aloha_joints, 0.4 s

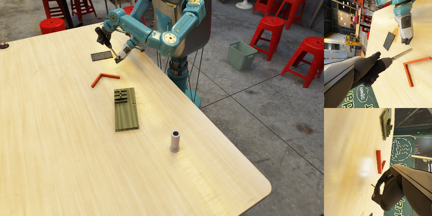R joints 43 15 -75 109 -19 -89 16, 483 -43 39, 50 -52 -69, 74 67 2, 0, tips 18 39 106, 20 52 108, 7 45 63. L joints 82 33 -60 97 70 -67 -46, 602 91 237, 57 9 -82, 0 99 11, 0, tips 65 -96 79, 21 -37 81, 5 -34 71. Torso joints 255. Base. Camera 839 1181 833, -36 -61 -71, -87 50 1
[1.432, 0.573, -1.055, 1.689, 1.228, -1.174, -0.804, 0.00, 0.065, -0.096, 0.079, 0.021, -0.037, 0.081, 0.005, -0.034, 0.071, 0.757, 0.257, -1.303, 1.902, -0.335, -1.556, 0.285, 0.00, 0.018, 0.039, 0.106, 0.020, 0.052, 0.108, 0.007, 0.045, 0.063, 0.255, 0.000, 0.000, 0.000]

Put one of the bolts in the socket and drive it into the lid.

[1.369, 0.556, -1.038, 1.619, 1.390, -1.150, -1.011, 0.00, 0.065, -0.096, 0.080, 0.022, -0.037, 0.073, 0.005, -0.037, 0.063, 0.788, 0.184, -1.425, 1.857, -0.361, -1.553, 0.165, 0.00, 0.018, 0.042, 0.105, 0.020, 0.048, 0.105, 0.007, 0.045, 0.063, 0.255, 0.000, 0.000, 0.000]
